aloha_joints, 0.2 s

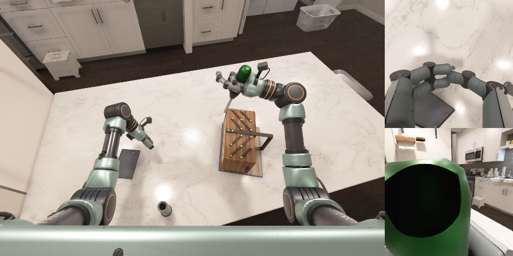R joints 19 12 96 101 -70 23, 569 -80 432, 29 95 12, 96 -29 1, 0, tips 0 6 136, 12 -31 59, -12 -31 61. L joints 18 5 80 25 -102 43, 497 195 83, -8 -34 -94, -75 -60 28, 0, tips 0 5 128, 12 -5 130, -12 -5 130. Torso joints 796. Base. Head 0 56. Camera 126 0 785, 56 0 -83, 0 -100 0
[0.313, 0.091, 1.393, 0.439, -1.783, 0.749, 0.00, 0.000, 0.005, 0.128, 0.012, -0.005, 0.130, -0.012, -0.005, 0.130, 0.329, 0.207, 1.682, 1.761, -1.229, 0.407, 0.00, 0.000, 0.006, 0.136, 0.012, -0.031, 0.059, -0.012, -0.031, 0.061, 0.796, 0.000, 0.000, 0.000, 0.001, 0.977]

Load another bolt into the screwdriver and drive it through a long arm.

[0.369, 0.069, 1.314, 0.591, -1.776, 0.759, 0.00, 0.000, 0.005, 0.128, 0.012, -0.004, 0.129, -0.012, -0.004, 0.129, 0.347, 0.150, 1.711, 1.711, -1.231, 0.450, 0.00, 0.000, 0.015, 0.132, 0.010, 0.011, 0.021, -0.010, 0.011, 0.020, 0.796, 0.000, 0.000, 0.000, 0.001, 0.979]
